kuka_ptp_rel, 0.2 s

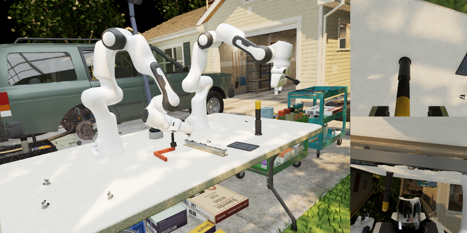R joints 19 13 18 151 123 49 5, 362 -25 101, 9 87 -48, -99 3 -12, 30. L joints 3 12 -16 111 4 66 1, 621 471 275, -13 -4 -99, 25 -97 0, 37. Camera 1389 -882 447, -78 60 -19, 62 78 -8

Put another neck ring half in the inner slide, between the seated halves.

R: PTP_REL {A1 -0.57, A2 6.53, A3 -0.01, A4 -4.93, A5 -2.90, A6 4.91, A7 2.69}
R: GRIP(24.3)
